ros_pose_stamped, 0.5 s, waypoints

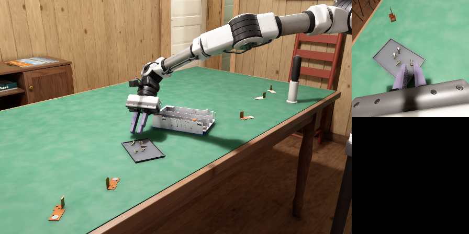R 692 524 805, -30 64 -71, 91 42 0, 16. Base. Camera -81 1170 1224, 63 -69 -35, -74 -68 0
pose: {position: {x: 0.6924, y: 0.5239, z: 0.8049}, orientation: {x: -0.498, y: -0.778, z: -0.206, w: 0.322}}
gripper: {position: 0.0159}
base: {forward: 0.0000, left: 0.0000, turn_left: 0.000}

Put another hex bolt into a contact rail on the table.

pose: {position: {x: 0.6903, y: 0.5303, z: 0.7962}, orientation: {x: -0.499, y: -0.779, z: -0.206, w: 0.319}}
